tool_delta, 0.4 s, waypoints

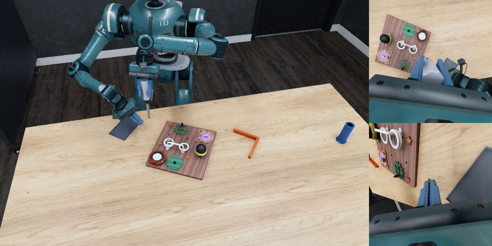R -223 981 967, 59 80 -9, -80 57 -16, 2. L -164 730 881, -5 94 -33, -99 0 15, 28. Base. Camera 1044, 0 72 70, 100 1 0

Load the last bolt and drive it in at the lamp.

R528485505528516451498 L500500500500500500473 B500500500
